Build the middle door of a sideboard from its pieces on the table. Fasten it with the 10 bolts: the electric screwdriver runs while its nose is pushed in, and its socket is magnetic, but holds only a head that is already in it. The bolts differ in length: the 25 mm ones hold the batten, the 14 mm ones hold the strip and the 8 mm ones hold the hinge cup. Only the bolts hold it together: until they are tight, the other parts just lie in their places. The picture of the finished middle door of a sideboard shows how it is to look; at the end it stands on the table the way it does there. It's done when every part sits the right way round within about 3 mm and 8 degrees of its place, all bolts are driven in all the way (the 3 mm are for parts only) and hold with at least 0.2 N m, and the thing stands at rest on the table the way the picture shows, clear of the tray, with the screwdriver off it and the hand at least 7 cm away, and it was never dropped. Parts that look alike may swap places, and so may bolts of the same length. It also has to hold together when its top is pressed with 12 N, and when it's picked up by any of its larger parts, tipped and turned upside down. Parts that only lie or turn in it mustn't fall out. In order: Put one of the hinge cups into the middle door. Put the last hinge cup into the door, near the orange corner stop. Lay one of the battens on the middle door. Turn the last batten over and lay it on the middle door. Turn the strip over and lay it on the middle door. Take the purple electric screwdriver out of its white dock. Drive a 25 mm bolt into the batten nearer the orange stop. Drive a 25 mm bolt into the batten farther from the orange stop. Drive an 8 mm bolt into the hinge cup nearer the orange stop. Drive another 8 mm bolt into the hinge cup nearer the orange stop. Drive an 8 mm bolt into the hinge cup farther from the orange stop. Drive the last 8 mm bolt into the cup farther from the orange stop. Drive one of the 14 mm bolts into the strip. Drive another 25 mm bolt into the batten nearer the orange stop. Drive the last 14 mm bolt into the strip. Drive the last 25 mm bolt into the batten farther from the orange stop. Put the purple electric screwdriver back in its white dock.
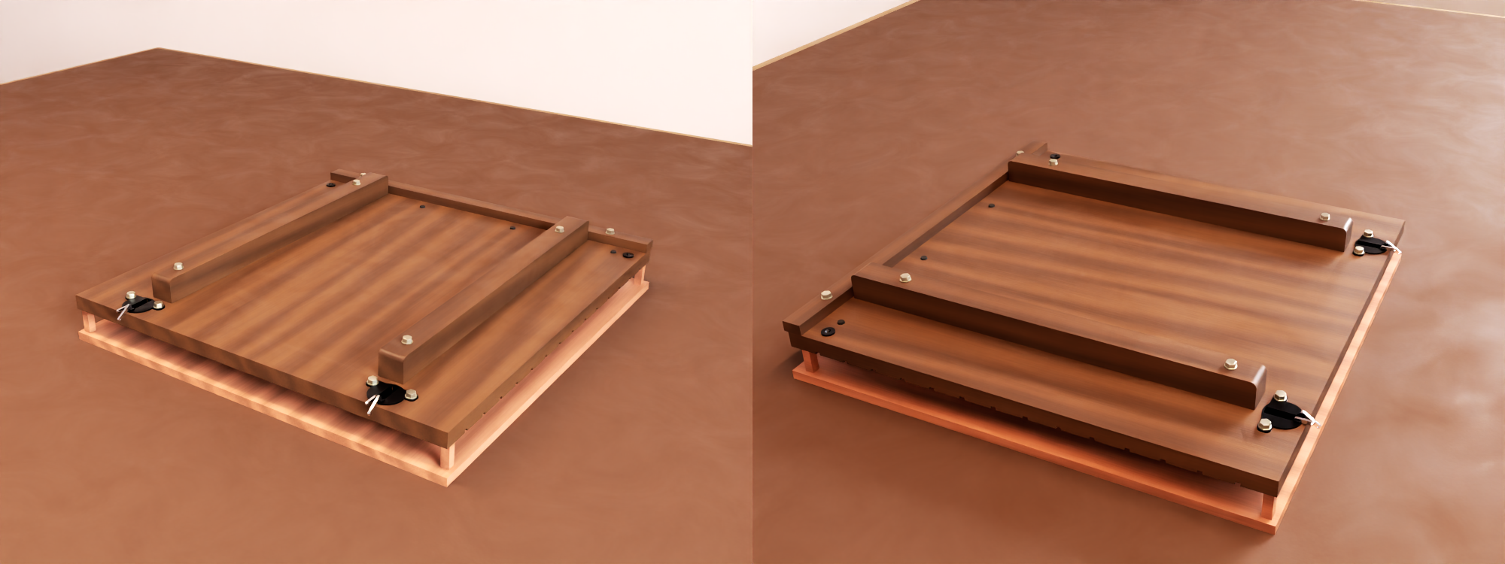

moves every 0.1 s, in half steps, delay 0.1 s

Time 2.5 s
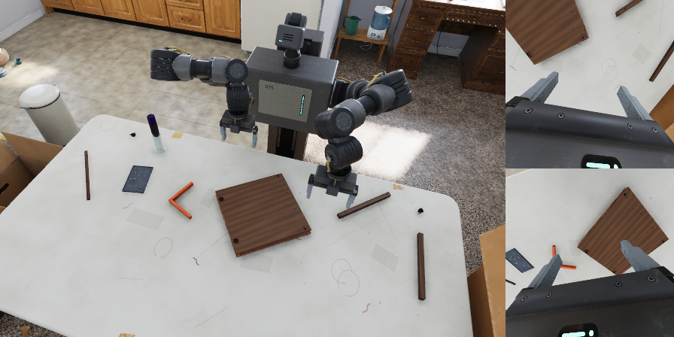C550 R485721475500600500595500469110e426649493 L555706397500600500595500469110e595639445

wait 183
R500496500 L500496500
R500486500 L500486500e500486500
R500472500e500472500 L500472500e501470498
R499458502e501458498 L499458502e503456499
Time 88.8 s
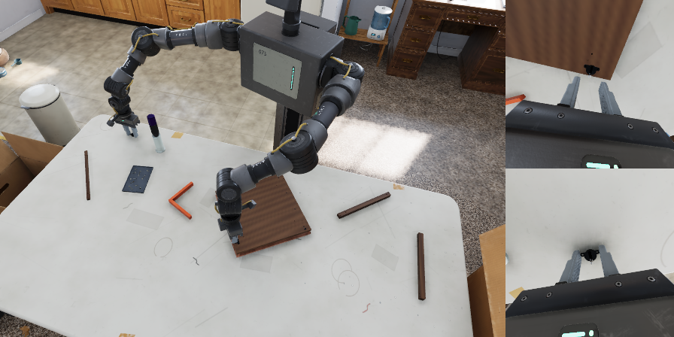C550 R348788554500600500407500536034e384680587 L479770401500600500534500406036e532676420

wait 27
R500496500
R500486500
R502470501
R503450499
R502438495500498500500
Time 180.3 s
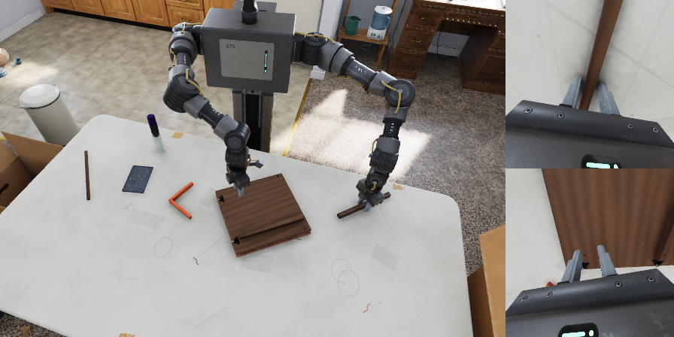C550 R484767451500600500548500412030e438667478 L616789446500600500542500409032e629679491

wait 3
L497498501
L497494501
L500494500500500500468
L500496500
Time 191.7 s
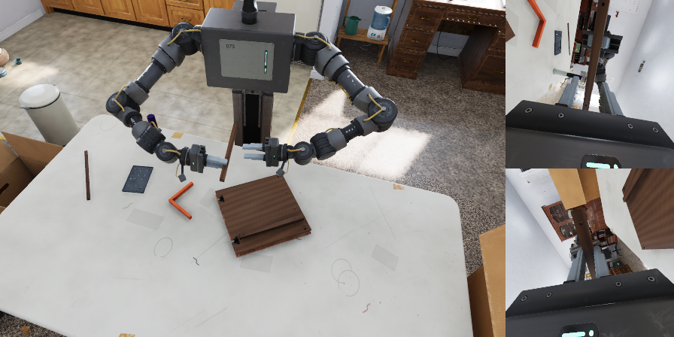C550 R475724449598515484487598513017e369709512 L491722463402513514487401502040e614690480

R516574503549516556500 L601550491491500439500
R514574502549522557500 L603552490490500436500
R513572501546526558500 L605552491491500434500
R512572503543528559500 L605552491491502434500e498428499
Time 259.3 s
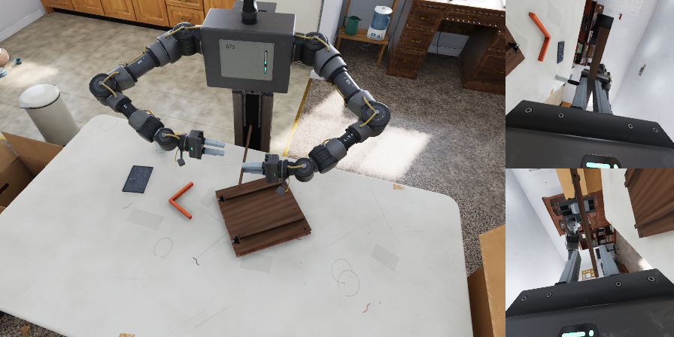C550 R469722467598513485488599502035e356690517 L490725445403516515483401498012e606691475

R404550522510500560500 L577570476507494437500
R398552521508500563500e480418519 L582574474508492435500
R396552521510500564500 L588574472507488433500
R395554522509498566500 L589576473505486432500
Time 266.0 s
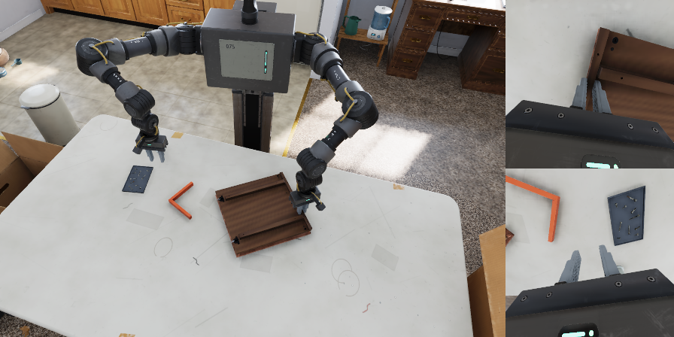C550 R399754481500600500401500515035e358655514 L548780434500600500405500467012e586672463

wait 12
L500506500
hold
L500504500
L500502500500500500514
L500500500500500500513
hold
hold
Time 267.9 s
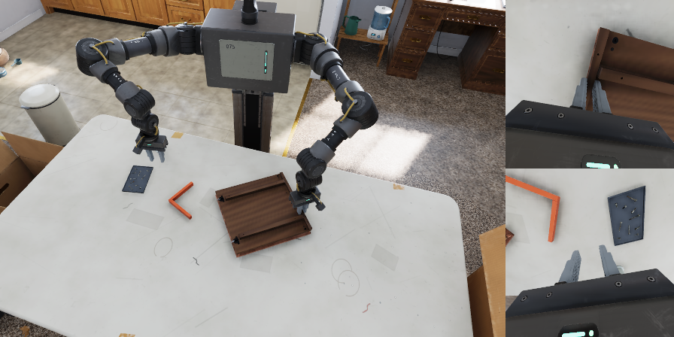C550 R399754481500600500401500515035e358655514 L548780434500600500405500467012e586672463

hold
hold
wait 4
L499498502
L500490500
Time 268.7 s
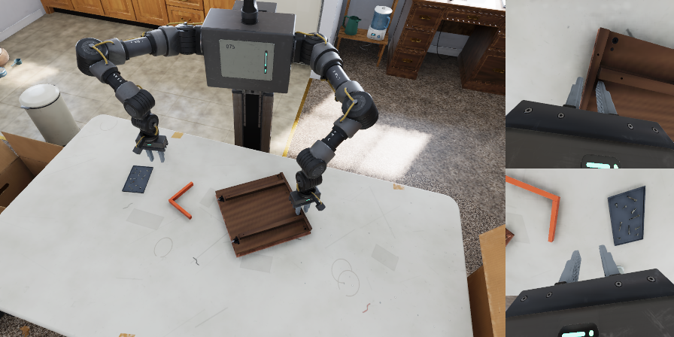C550 R399754481500600500401500515035e358655514 L548780434500600500405500467025e586672463

L501478498
L502460495
L502446490
L502450490
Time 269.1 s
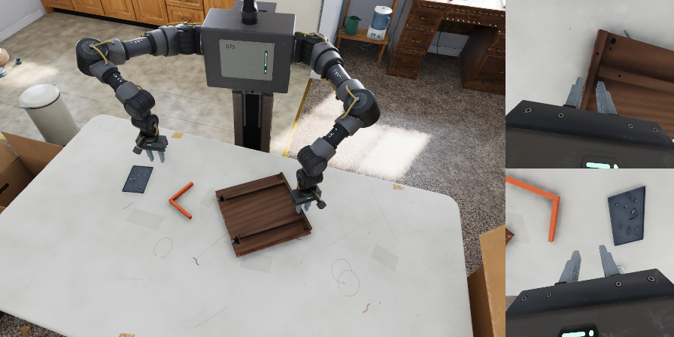C550 R399754481500600500401500515035e358655513 L548775434500600500406500467025e587669464

L502460492
L502478495
hold
hold
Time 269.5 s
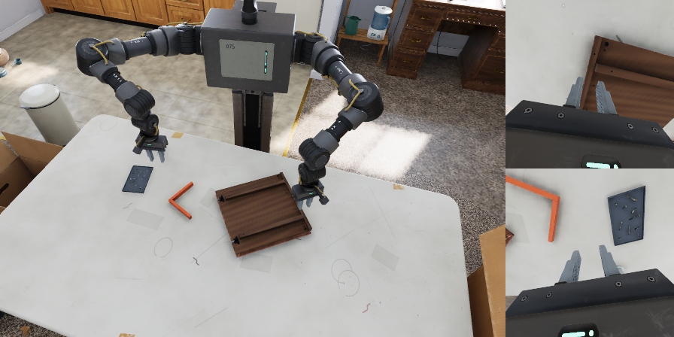C550 R399754481500600500401500515035e358655513 L548767432500600500405500467025e588664464

L500500500
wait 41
R500496500
R502488501
R502478501
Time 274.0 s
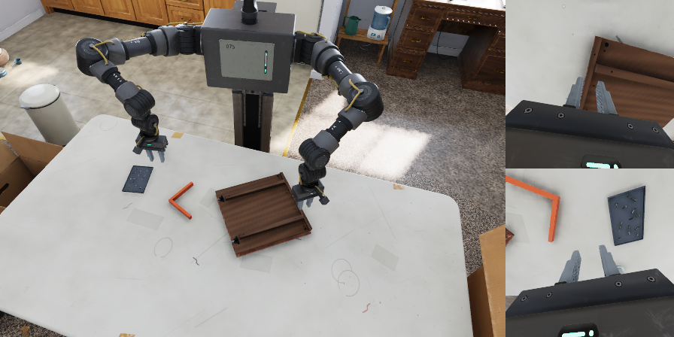C550 R399754481500600500401500515035e358655514 L548767432500600500406500467025e588664464

R499472502
R499472502
R500476500
R502482501
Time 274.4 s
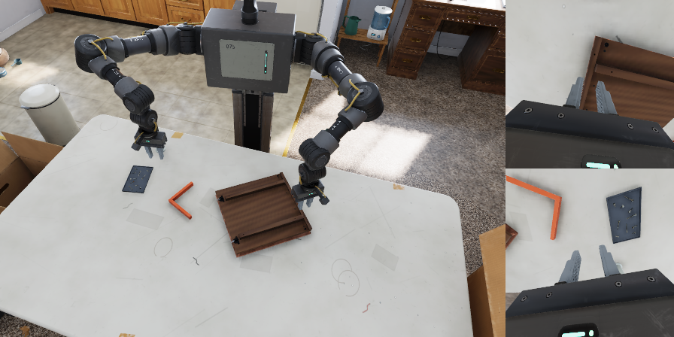C550 R399749482500600500401500515035e357652515 L548767432500600500406500467025e588664464

R500492500
hold
hold
hold
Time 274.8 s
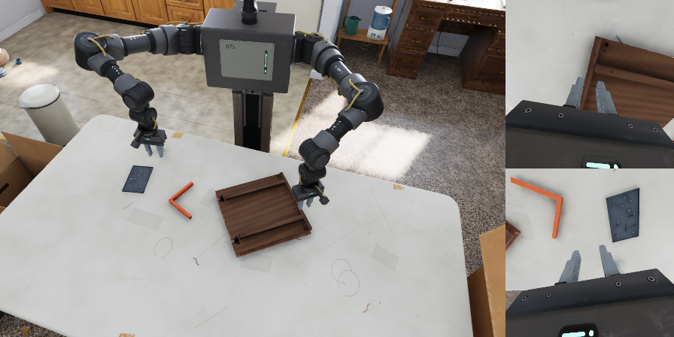C550 R399747482500600500401500515035e357650515 L548767432500600500406500467025e588664464

hold
R499500502 L498500499 B500500496
R494500508500502500500 L488500497500502500500 B500500488
R483500518500504500500 L473498492500504500500e471496491 B500500477
R472500527498508499500e476504533 L458498490500508500500 B500500468
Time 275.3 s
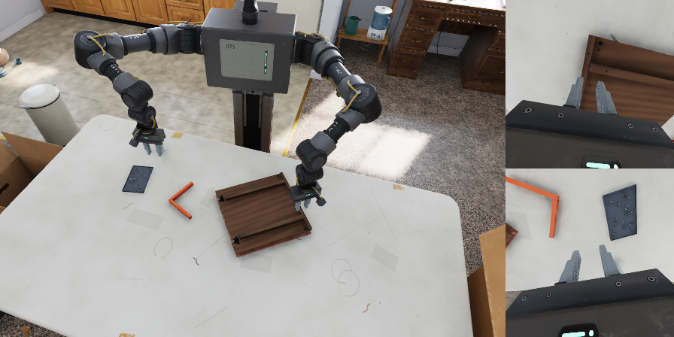C550 R397746485500600501402499518035e356650518 L544767430500600500405500470025e586664463

R468500532498510499500 L450498490500510500500e454498490 B500500459
R471502535500508500500 L452502494501508498500 B500500451
R477496531500506500500 L455494493500508500500 B500500444
R483500532500508500500 L463500499500508500500 B500500438
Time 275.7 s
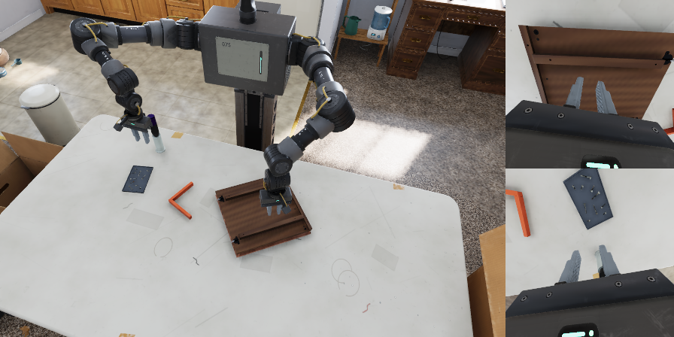C550 R380746505500600500407500536035e345651543 L514767424501600501401501489025e562664452

R484500530500508500500 L465500499500506500500 B500500431
R487500529500506500500 L466500502500506500500 B500500426
R488500525500504500500 L468498503 B500500423
R493500519500504500500 L477498503497504501500 B500500421
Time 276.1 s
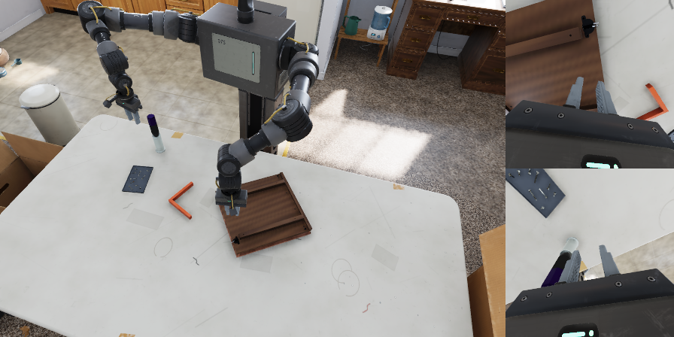C550 R364747538500600500419500559035e339652582 L473767425501600501401500515025e527665443

R497500516500504500500 L485500504499504502500 B500500418
R501498512 L491500505 B500500419
R502498505 L495498502 B500500420
L501498498 B500500422
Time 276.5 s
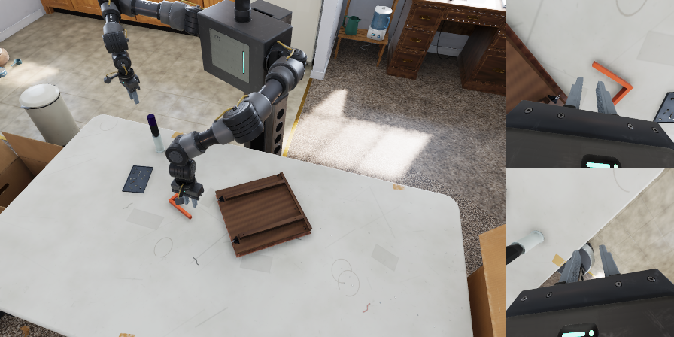C550 R358746575500600500437500578035e344653624 L433767437500600501408500540025e490665441

R500500496 L506500496 B500500424
R500500491500498500500 L510500493500498500500 B500500428
R500500485 L513500491 B500500434
R498498479500496500500 L519500487500496500500 B500500440
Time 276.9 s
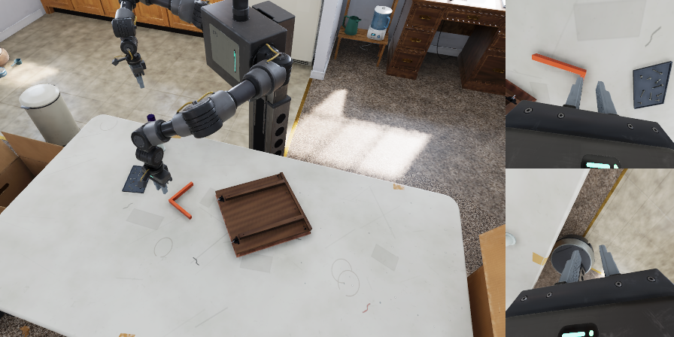C550 R360747605500600500455500590035e358653657 L404767454500600501419500559025e459665446

R496498474500494500500 L524500482500494500500 B500500446
R494498471500494500500 L528500478500494500500 B500500455
R493500466500494500500 L530500474500494500500 B500500463
R491500463500492500500 L531500470500492500500 B500500472
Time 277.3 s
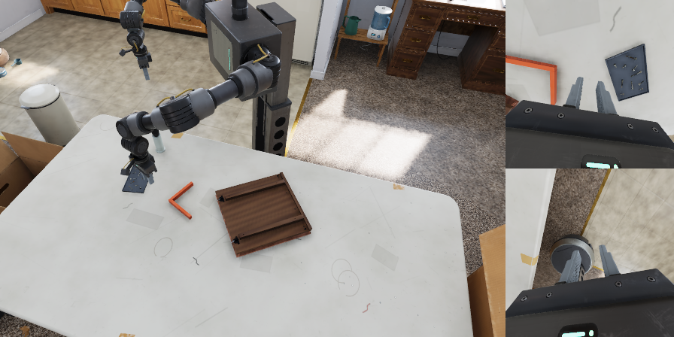C550 R363747620500600500466500594035e369652674 L390767465501600500427500568025e441665450

R490498460500492500500 L532500468500492500500 B500500482
R489498457502492501500 L535500467500492500500 B500500492
R491500458502492501500 L537500468500492500500
R492500465500492500500 L530500472500492500500
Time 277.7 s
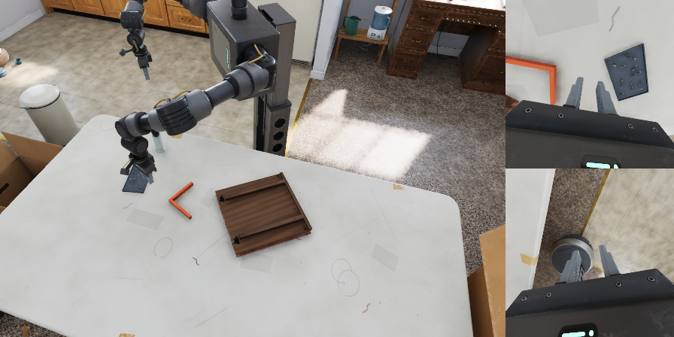C550 R363747618500600500465500594035e371652674 L391767464500600500426500567025e439664447

R495498478 L522500481500494500500e517494486
R496500489500498500500e497492488 L510500493
L505498498
R498498499
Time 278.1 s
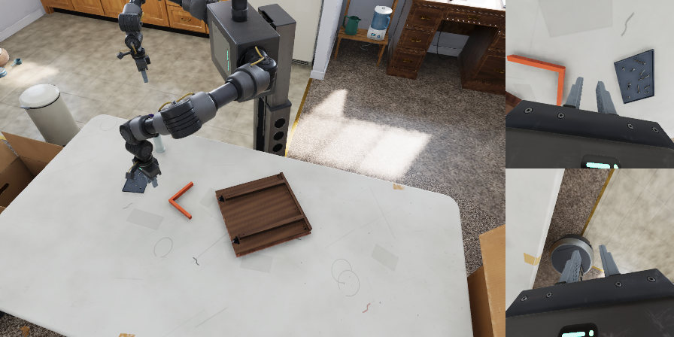C550 R362746614500600500462500593035e369651668 L395767461500600500424500564025e443663443

hold
hold
hold
hold
hold
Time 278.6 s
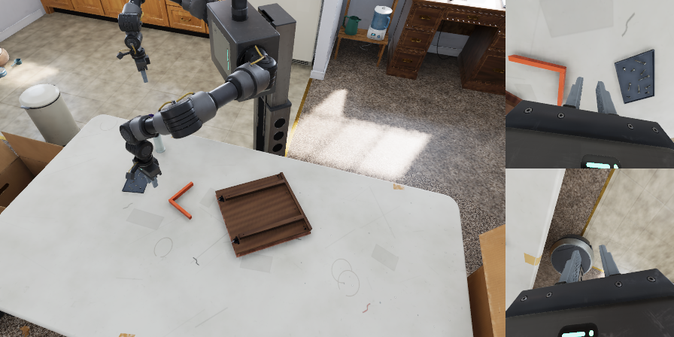C550 R362747614500600500462500593035e369650668 L396767460500600500423500564025e443663443

hold
hold
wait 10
L503498503500500500537
L506494511500502500500
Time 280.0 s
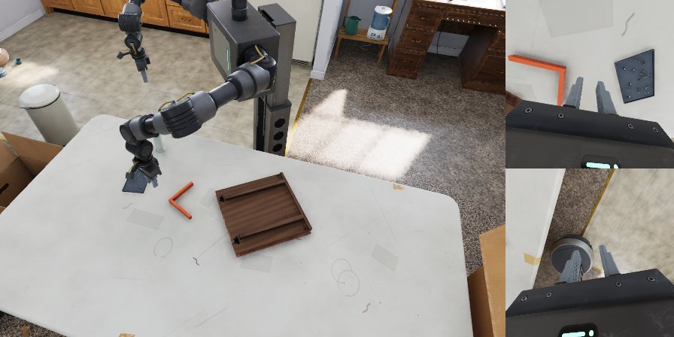C550 R362747614500600500462500593035e369650668 L396767460500600500423500564025e443663443

L512490527500504500500
L520482549500506500500
L526476567500508500500
L532470579500512500500
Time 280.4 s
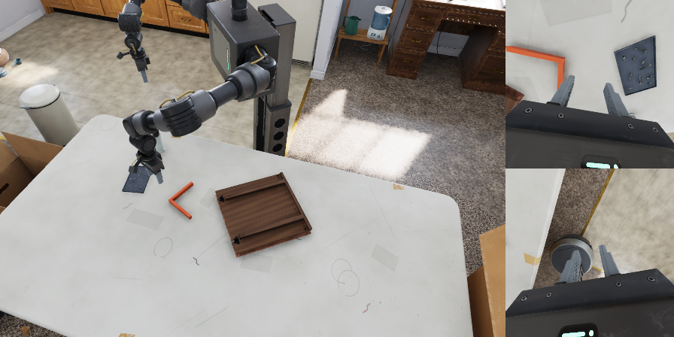C550 R362747614500600500462500593035e369650668 L399764468500600500426500567061e443661443

L535468587500512500500
L534466588500512500500
L536466589501512498500e475472530
L537468587501512498500
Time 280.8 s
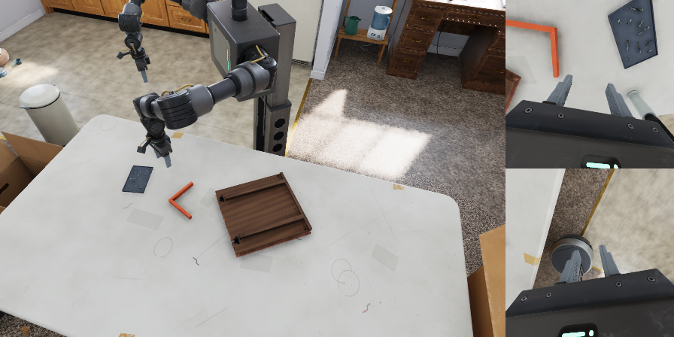C550 R362747614500600500462500593035e369650668 L406757486500600499432500573062e441657446

L537468587501512498500
L536466589500512500500
L537466592500512500500
L534470593501512498500
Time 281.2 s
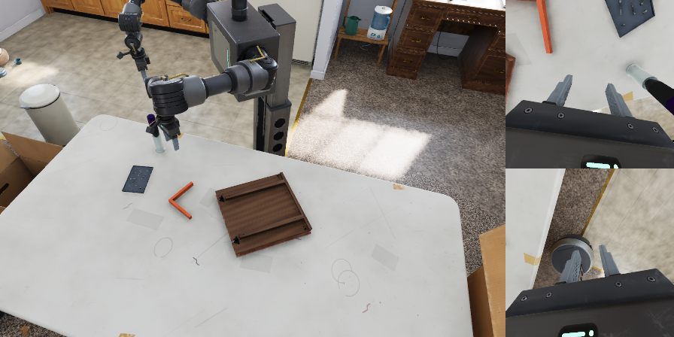C550 R362747614500600500462500593035e369651668 L413750504500600499438500579062e434652454

L526476591501512498500e459476571
L514484590501512498500
L498484585500512500500
L479480570500512500500
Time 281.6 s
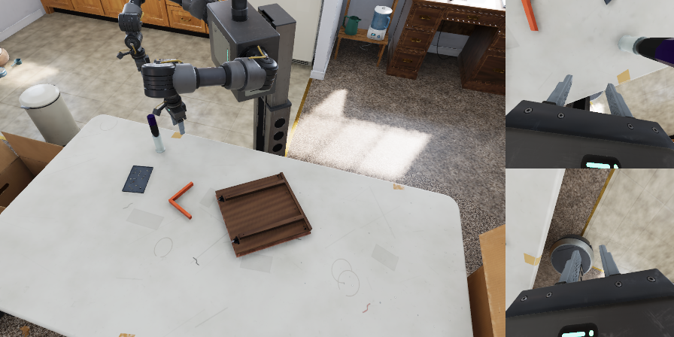C550 R362747614500600500462500593035e369651668 L417746523500600499445501584062e426647469

L460470548501512498500
L443458524503512499500
L429446507502512501500
L422442497502512501500e509456515
